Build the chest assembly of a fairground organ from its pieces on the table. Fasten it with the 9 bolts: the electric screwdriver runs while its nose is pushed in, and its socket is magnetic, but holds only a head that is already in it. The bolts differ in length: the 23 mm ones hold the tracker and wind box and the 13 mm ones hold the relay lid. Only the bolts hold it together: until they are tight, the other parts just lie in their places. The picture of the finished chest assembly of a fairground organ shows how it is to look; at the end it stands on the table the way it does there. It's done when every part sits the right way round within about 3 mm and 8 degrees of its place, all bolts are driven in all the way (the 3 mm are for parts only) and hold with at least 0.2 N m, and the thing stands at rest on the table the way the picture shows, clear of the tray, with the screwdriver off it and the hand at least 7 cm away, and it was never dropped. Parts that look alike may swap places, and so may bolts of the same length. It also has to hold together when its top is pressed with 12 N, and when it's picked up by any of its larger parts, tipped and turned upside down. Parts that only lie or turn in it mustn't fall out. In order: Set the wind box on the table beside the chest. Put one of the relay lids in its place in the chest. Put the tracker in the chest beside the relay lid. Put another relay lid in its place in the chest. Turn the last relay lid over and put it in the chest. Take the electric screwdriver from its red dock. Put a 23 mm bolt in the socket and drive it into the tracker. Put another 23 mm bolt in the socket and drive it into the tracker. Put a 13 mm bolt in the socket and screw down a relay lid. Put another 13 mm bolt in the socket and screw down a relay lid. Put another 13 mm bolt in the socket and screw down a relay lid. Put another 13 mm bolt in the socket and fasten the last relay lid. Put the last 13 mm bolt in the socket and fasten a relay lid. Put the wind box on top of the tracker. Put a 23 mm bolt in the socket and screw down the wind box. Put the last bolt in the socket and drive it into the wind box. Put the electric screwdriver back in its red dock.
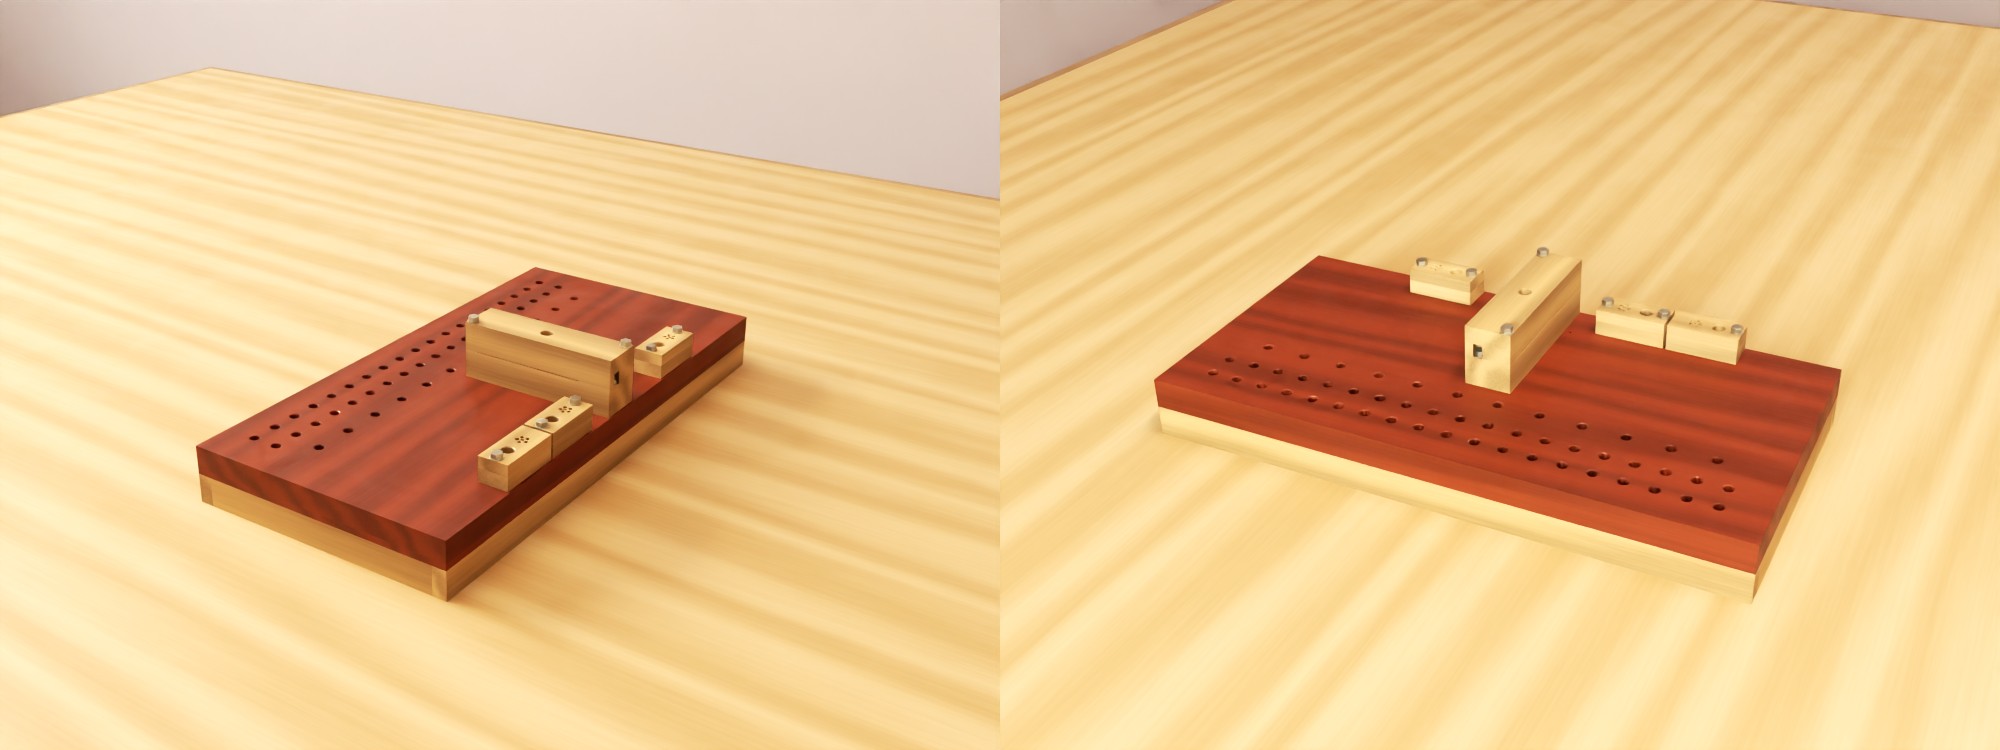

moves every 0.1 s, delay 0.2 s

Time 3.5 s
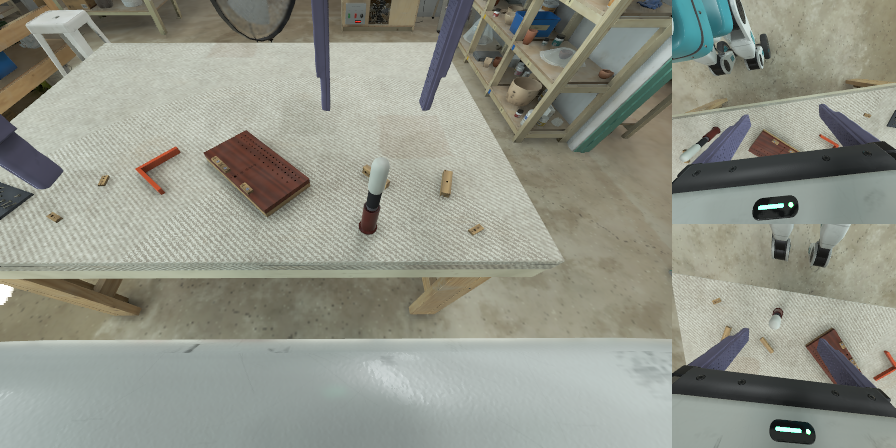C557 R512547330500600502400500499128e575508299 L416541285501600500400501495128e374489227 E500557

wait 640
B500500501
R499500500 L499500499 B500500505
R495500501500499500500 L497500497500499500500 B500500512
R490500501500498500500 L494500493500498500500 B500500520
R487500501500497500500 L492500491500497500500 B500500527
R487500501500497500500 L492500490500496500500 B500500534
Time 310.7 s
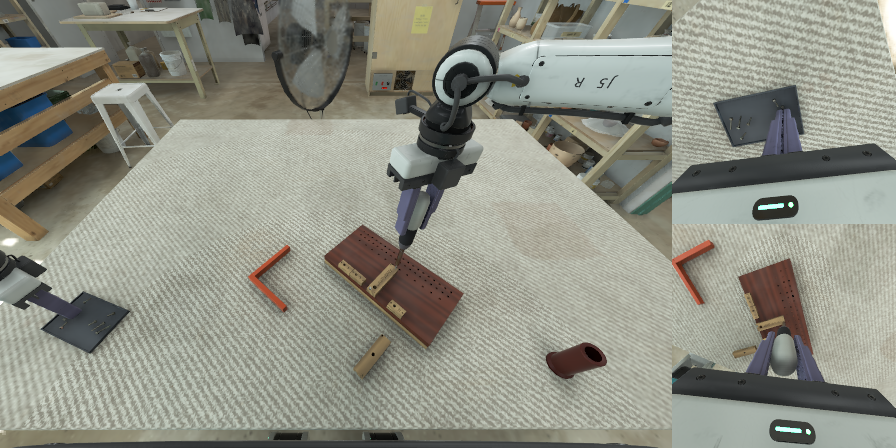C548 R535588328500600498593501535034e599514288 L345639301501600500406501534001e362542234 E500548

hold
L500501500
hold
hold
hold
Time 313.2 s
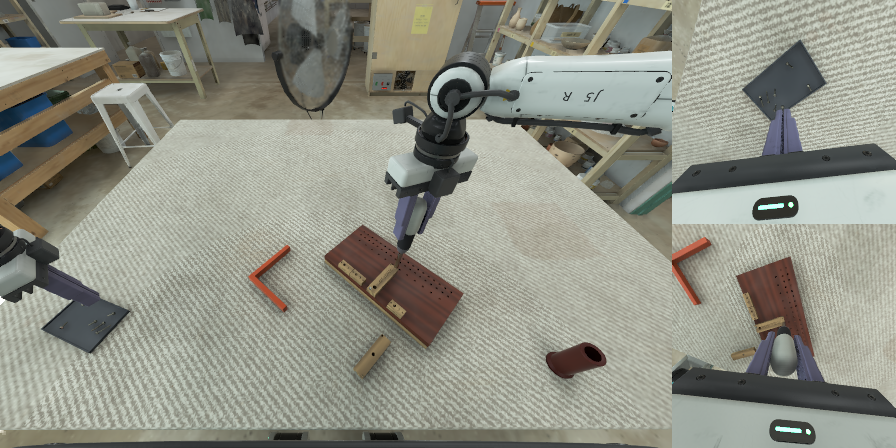C547 R535592328500600498594500535034e599516289 L366627305511599502434506575002e362539231 E500548

L548496509507532494500
L548496509508532494500
L549496509508532495500
L549495509509531495500
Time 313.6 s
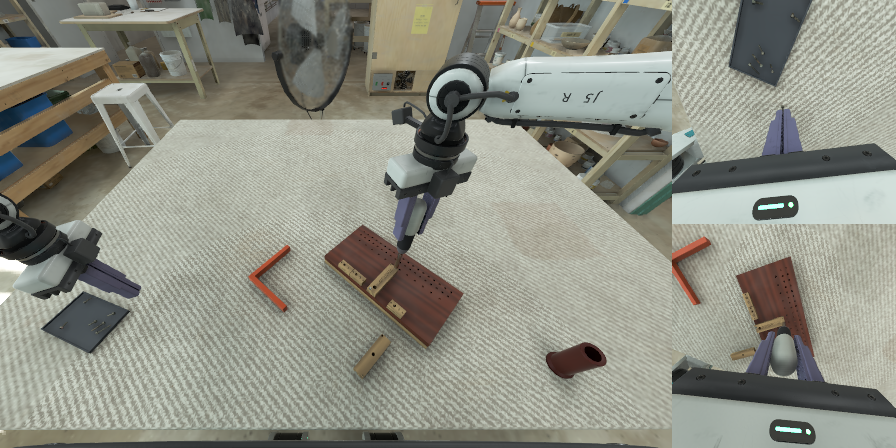C547 R535592327501600498593500536034e599515289 L388626310521598504479501598002e362541234 E500548

L548495509510531495500
L548496509511531495500e505507516
L549496509512531495500
L550496509513530495500
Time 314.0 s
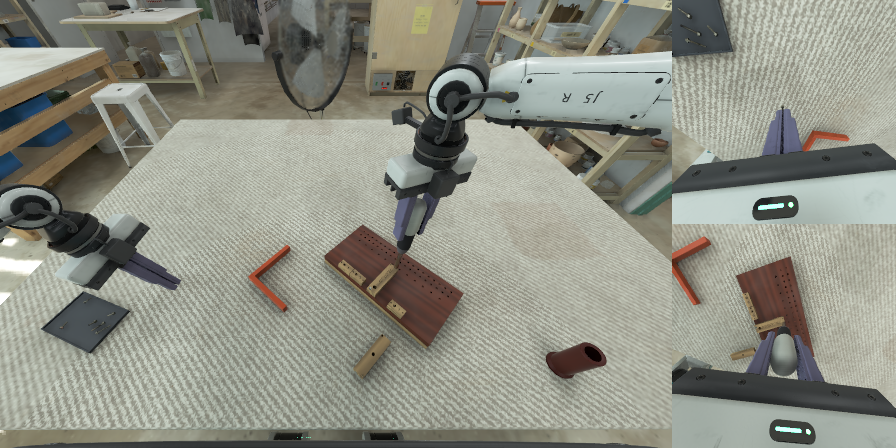C547 R535592327501600498593500536034e599516289 L410623315530595505526487596002e364545240 E500548

L550497508513530496500
L548497508514530496500
L547497508515529496500
L547497508515529496500
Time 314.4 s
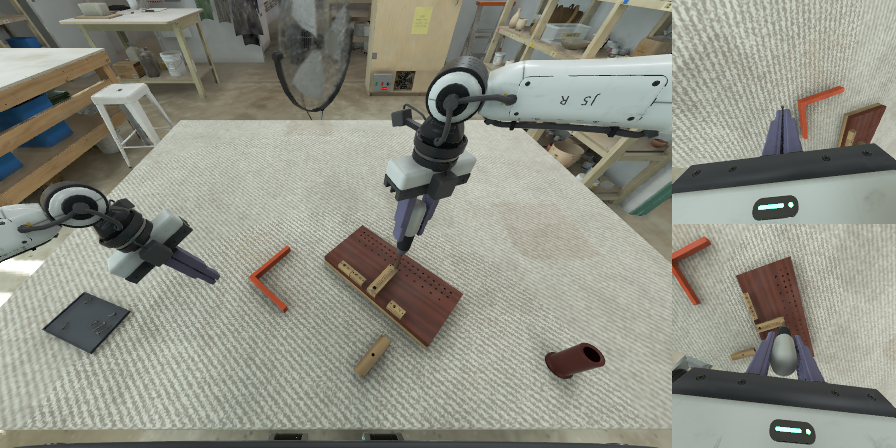C547 R535593327501600498593500536034e599516289 L433622319538592507565468569002e367551248 E500548

L548497508516529496500
L548496508517528496500e514511522
L548496508517527496500
L548497508518527496500
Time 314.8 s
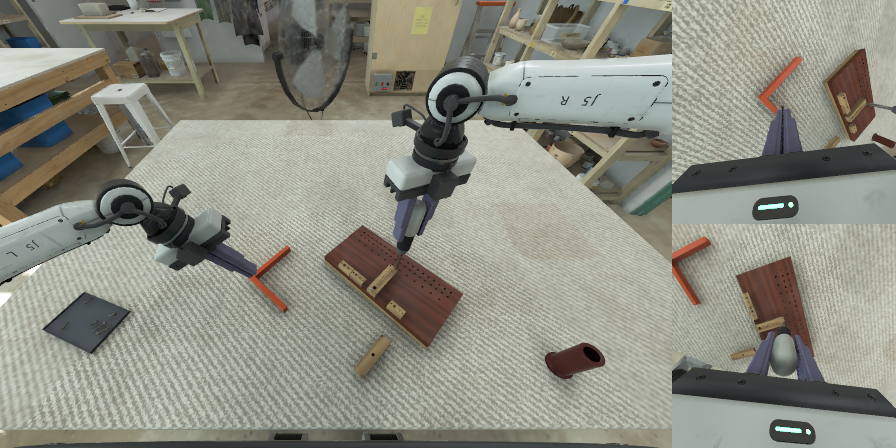C547 R535593327501600498593500536034e599516289 L455620323547588508584453525002e373558257 E500548

L548497508519527497500
L547497507520527497500
L547496507520526496500
L548496508521525497500
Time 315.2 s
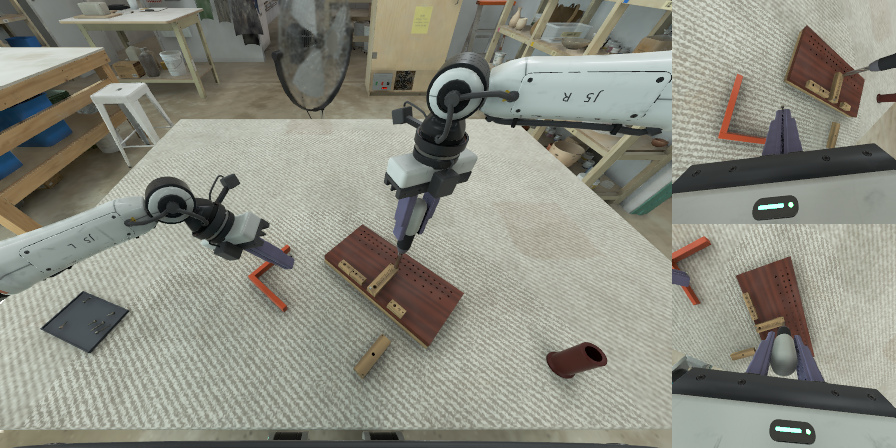C547 R535592327501600498593500536034e599515289 L477617326555583510582449475002e381562267 E500548

L549496508522525497500
L548496508522525497500
L547496508523524497500
L547496509523522497500
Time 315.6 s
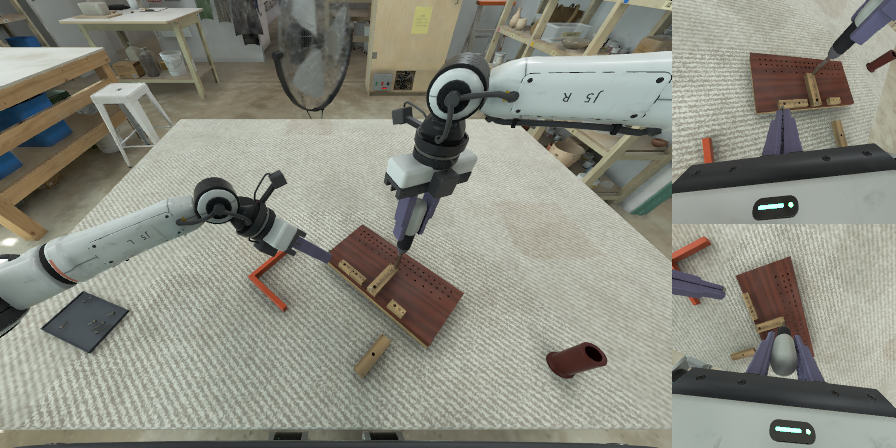C547 R535592327501600498593500536034e599515289 L499615328563577512561461431002e392567276 E500548

L544498508522520497500
L534504506517516498500
L522510504512511498500
L510517501506505499500
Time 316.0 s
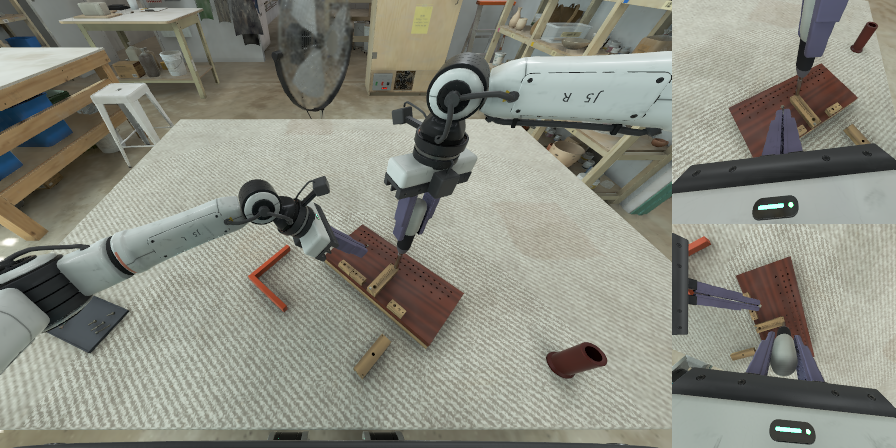C547 R535592327501600498593500536034e599515289 L519614331570570514531487406002e404571283 E500548

L502522499
L499520500500500500500
L499516501
L500511500
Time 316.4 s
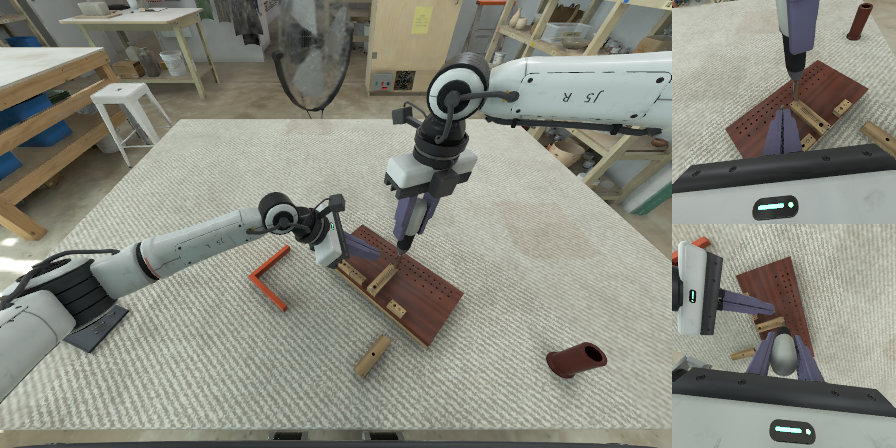C547 R535592327501600498593500536034e599515289 L525620331573567514521498402002e409575283 E500548

L501507500
L500505501
L500505501
L500505500
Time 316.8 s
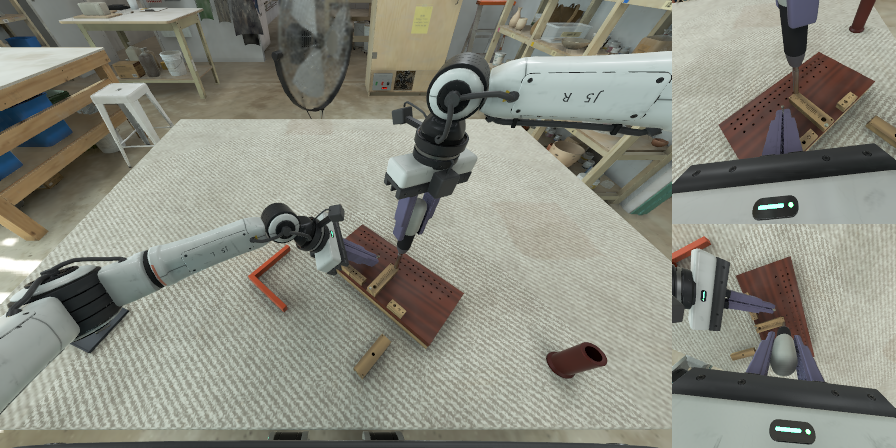C547 R535592327501600498593500536034e599515289 L525625331573567514521498402002e410577282 E500548

L500504499
L500503500
L500503500
hold
